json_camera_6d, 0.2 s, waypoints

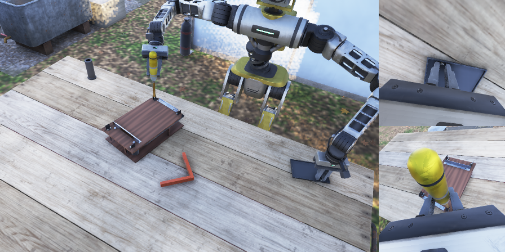R -156 -229 1216, -6 99 -14, -100 -6 -2, 33. L 530 205 1128, -6 71 70, -99 -15 8, 14. Base. Camera 921, 6 -71 -70
{"right": {"position": [-0.156, -0.229, 1.216], "rotation": [0.033, -0.138, -0.990, -0.998, -0.063, -0.024], "gripper": 0.033}, "left": {"position": [0.530, 0.205, 1.128], "rotation": [-0.159, 0.686, -0.710, -0.986, -0.151, 0.075], "gripper": 0.014}, "base": [0.000, 0.000, 0.000]}

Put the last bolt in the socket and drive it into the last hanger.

{"right": {"position": [-0.156, -0.230, 1.216], "rotation": [0.033, -0.140, -0.990, -0.998, -0.064, -0.024], "gripper": 0.024}, "left": {"position": [0.531, 0.205, 1.128], "rotation": [-0.159, 0.686, -0.710, -0.986, -0.151, 0.075], "gripper": 0.012}, "base": [0.000, 0.000, 0.000]}
